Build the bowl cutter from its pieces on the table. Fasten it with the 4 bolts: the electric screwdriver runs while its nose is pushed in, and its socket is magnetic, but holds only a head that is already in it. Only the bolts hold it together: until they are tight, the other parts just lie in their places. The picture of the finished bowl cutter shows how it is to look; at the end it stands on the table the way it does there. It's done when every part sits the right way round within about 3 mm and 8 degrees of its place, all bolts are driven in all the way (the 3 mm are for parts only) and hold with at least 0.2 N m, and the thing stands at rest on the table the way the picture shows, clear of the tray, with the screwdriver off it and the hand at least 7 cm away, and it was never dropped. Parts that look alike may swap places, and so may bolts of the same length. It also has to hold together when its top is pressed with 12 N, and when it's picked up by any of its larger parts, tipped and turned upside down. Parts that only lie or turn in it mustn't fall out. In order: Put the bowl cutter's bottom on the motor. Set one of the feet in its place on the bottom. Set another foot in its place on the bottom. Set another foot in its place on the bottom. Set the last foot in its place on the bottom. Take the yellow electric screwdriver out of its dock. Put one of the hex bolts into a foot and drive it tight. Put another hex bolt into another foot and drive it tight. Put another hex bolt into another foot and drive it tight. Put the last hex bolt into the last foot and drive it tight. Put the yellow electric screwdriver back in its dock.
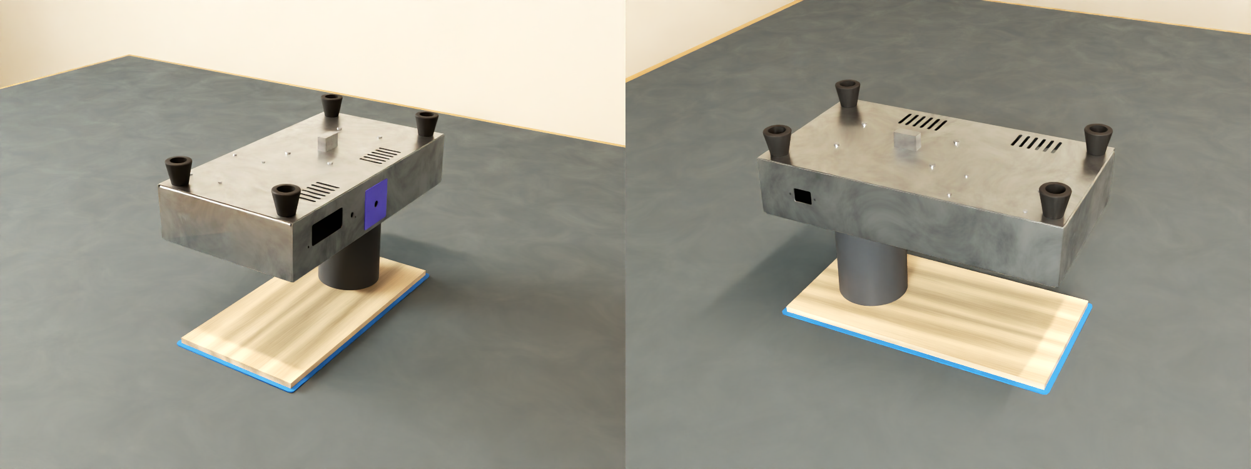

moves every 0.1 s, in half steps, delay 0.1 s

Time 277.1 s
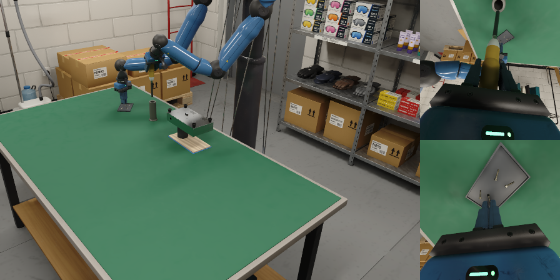C529 R377740794500600500435500424005e455667807 L426671750469579553414500449039e515660727

R503508497500498500500
R504508499
R502508499
R500508500
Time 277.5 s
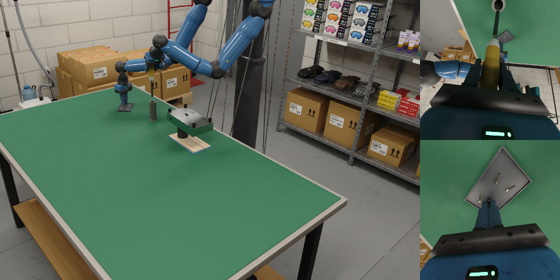C529 R378742793500600500436500423005e455667807 L426671750469579553414500449039e515660727

R498506501
R500504500
R502504499
R500504500
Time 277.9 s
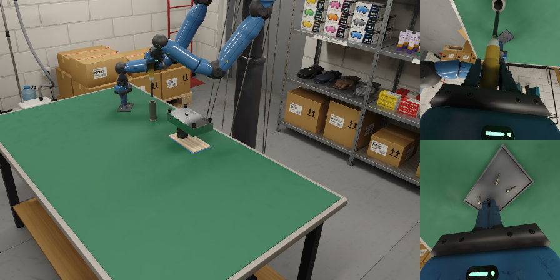C529 R378743793500600500436500423005e455666807 L426671750469579553414500449039e515660727

R500506500
R500500500
hold
hold
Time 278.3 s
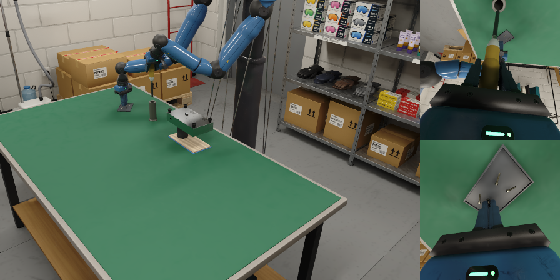C529 R378743793500600500436500423005e454666806 L426671750469579553414500449039e516660727

hold
hold
hold
R500500500500500500495
hold
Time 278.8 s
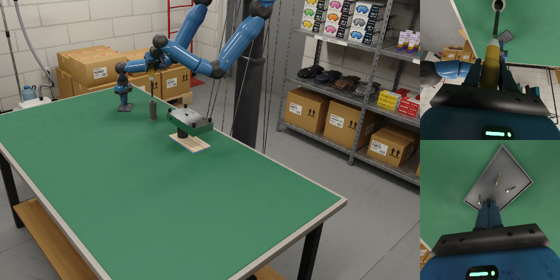C529 R378743793500600500436500423005e454666806 L426671750469579553414500449039e515660727

hold
hold
R503500501
hold
hold
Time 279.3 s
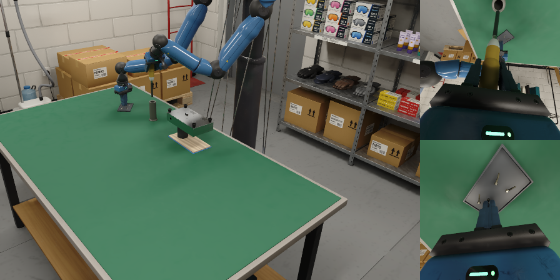C529 R378743793500600500436500423002e455666806 L426671750469579553414500449039e515660727

hold
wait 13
R500496500 L500494500
R500486500e500486500 L500484500e500486500
R500472500e500470500 L502470499e502472499
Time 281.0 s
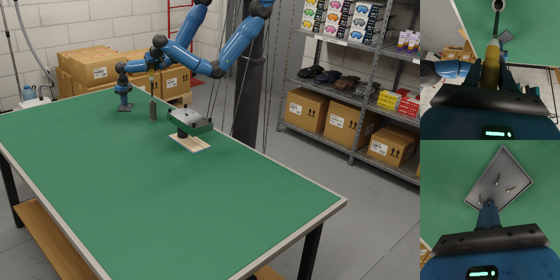C529 R378743793500600500436500423002e455667807 L426670750469579553414500449039e515660727

R500458500e500456500 L502458499e502458499
R502448499e500448500 L503448501e502448499
R502442499e500438500 L503440501e502440499
R500438500e500430500 L502438499e503434501
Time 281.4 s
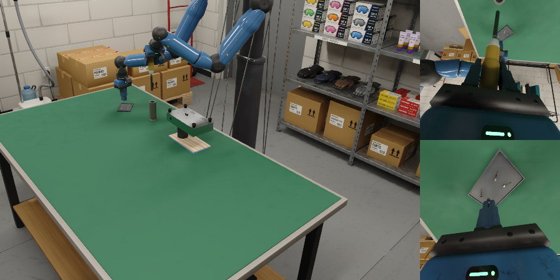C529 R378733793501600500436500423002e455658807 L426660750469579553414500449039e515652727

R501438502e498424501 L500438500e504428500
R503444501e498420501 L500442500e509428501
R502452499e498422501 L501452502e512430502
R502464499e497430499 L503464501e513440501
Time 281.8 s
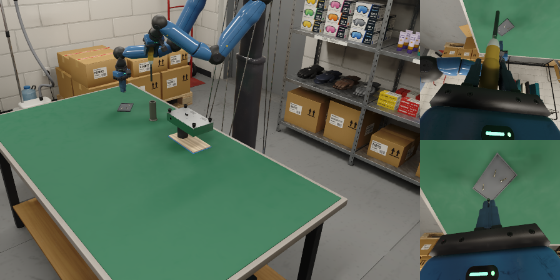C529 R378720793501600500436501423002e455648807 L426647750469579553414500449039e514641727

R503478501e498444501 L502476499e513454501
Re500464500 Le512472502
hold
hold
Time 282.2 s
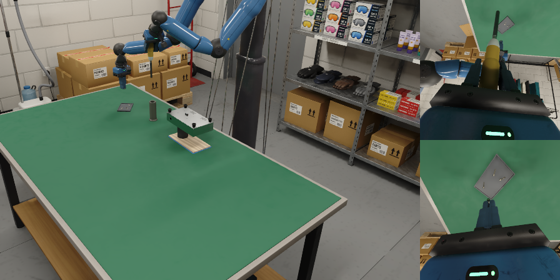C529 R378716793501600500436500423002e454639806 L426643750469579553414500449039e515633727

hold
hold
hold
hold
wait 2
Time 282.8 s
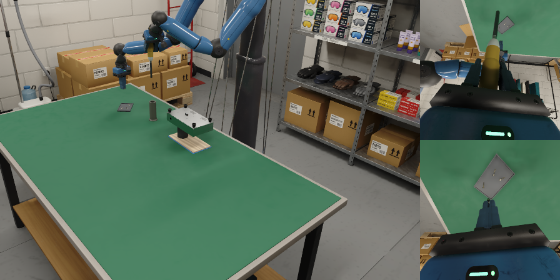C529 R378716793500600500436500423002e455639806 L426643750469579553414500449039e515633727

R500498500
hold
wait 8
R508496493498500501500 L507498497500496500500
R523492478493498505500 L518500486496488501500
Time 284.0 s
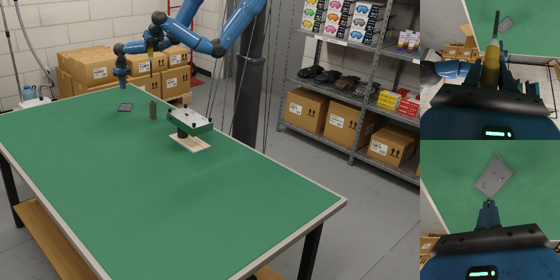C529 R378716793500600500436500423002e454639806 L426643750469579553414500449039e515633727

R542490460486496508500 L528500478494480500500
R562484441479496506500 L535498473494472500500
R576480431475496501500 L539498467494466500500
R579478429471496497500 L543500463495460498500
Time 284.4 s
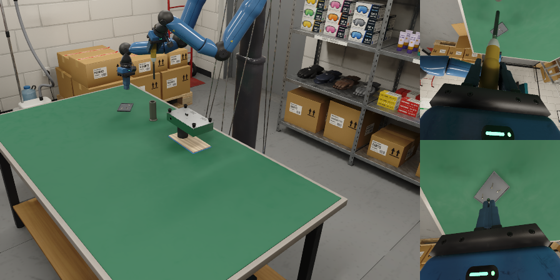C529 R386714784497599490438490422002e466644807 L431643746461581545423498437039e522637728

R581480427466496490500 L542500464494456496500
R582482424464494484500 L538500465494454496500
R584480424464494480500 L534500467497454497500
R582480424465494477500 L535500469499454496500
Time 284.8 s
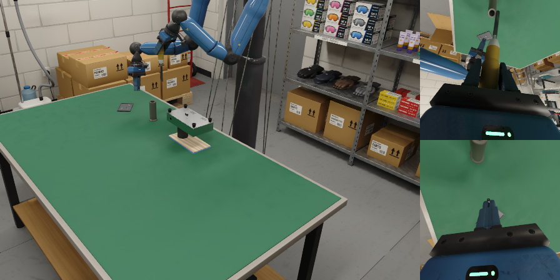C529 R403710770502595470439477424002e480647810 L439644739452583529444496417039e533642730

R583480422464494474500 L536500471499452498500
R584478424464492469500 L536500471499454498500
R585476427466490464500 L536500471500454500500
R586472429467490461500 L538498470501454502500
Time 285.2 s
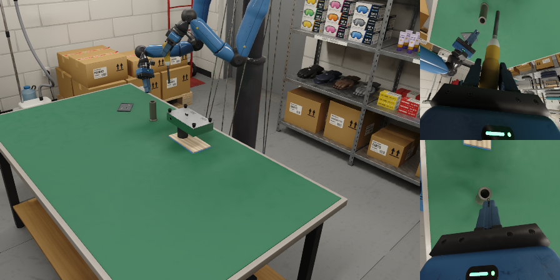C529 R424705751523580444438468429002e485648810 L448644731446584507481496402039e542645731

R584470430468488459500 L539498469501454502500
R583472432472484457500 L539498469501454502500
R580472431477482458500 L539498467501454504500
R582470431478480457500 L540498465500454506500
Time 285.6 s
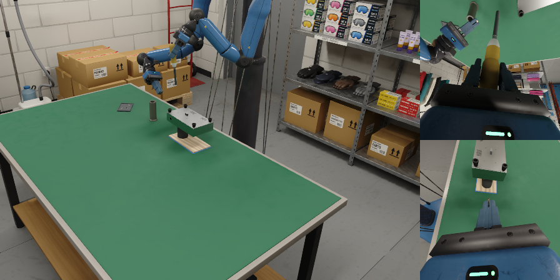C529 R443699736550554433435472429002e484647809 L457644724446583488517497402039e550647733

R583472432482478455500 L540498467500456506500
R582474437489476457500 L539498469500462506500
R579478445494476459500 L536500473500470504500
R570486455499480466500 L532500477500474504500
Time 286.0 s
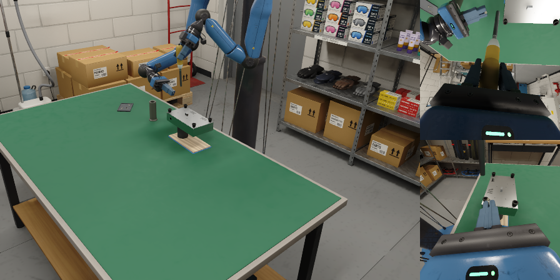C529 R462693721575526438440484421002e477646801 L466644717449580470549499413039e558648733

R558492466502484473500 L527498481500478504500
R542496477504488479500 L524496484499484503500
R529498486505492485500 L519498488500488500500
R513498495 L509498494500494500500
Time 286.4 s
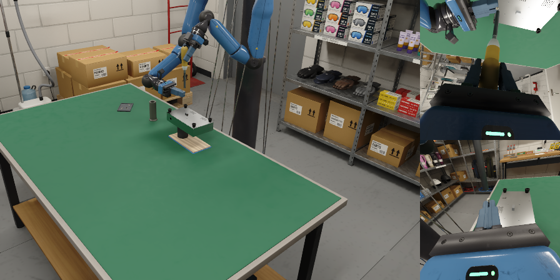C529 R474691714585510448448496414002e472643792 L472644712452579462562500421039e563648733

R502500499500498500500
hold
hold
hold
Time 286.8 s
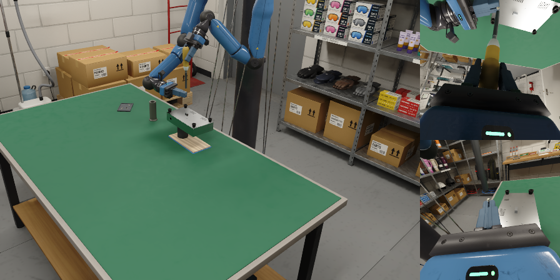C529 R477691713587507451451500413002e471642790 L473644711453579460565500424039e563648733

hold
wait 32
L500500500
L500504500
L500506500
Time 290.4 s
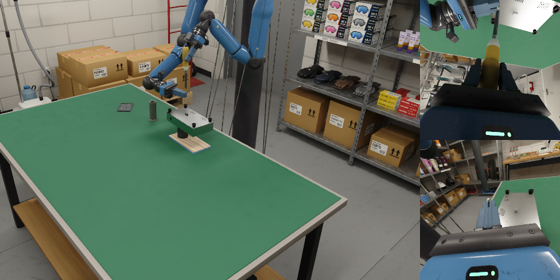C529 R477691713587507451451500413002e471642790 L473644711453579460565500424039e563648733

L501506502
L501506502
L500506500
R500498500 L500506500
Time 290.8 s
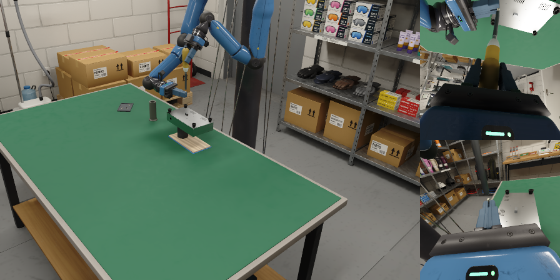C529 R477691713587507451451500413002e471642790 L473646711453579460565500424039e564648733

L501506502
L501504502
L500504500
L500504500
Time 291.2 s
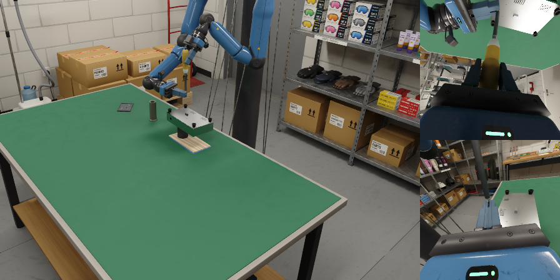C529 R477690713587507451451500413002e471642790 L473647711453579460565500424039e565648733

L500504500
L501504502
L501506502
hold
